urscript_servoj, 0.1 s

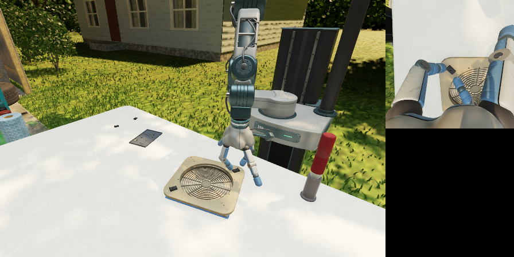R joints 62 -90 20 136 -2 26 57, 369 -8 60, -3 2 -100, 89 -46 -4, 30, tips 0 -24 158, 124 0 138, 0 25 158, -124 0 138. Torso joints 580. Base. Camera 928 265 523, -67 -58 -47, -65 76 0
servoj([1.0812, -1.5754, 0.3434, 2.3696, -0.0399, 0.4477, 0.9915])
rq_move(207)
set_thumb([0.000, -0.024, 0.158])
set_index([0.124, 0.000, 0.138])
set_middle([0.000, 0.025, 0.158])
set_ring([-0.124, 0.000, 0.138])
set_torso([0.580])
set_base([0.000, 0.000, 0.0000])

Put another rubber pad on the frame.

servoj([1.0833, -1.5753, 0.3155, 2.3737, -0.0402, 0.4712, 0.9901])
set_thumb([0.000, -0.025, 0.157])
set_middle([0.000, 0.025, 0.157])
set_base([0.000, 0.000, 0.0003])
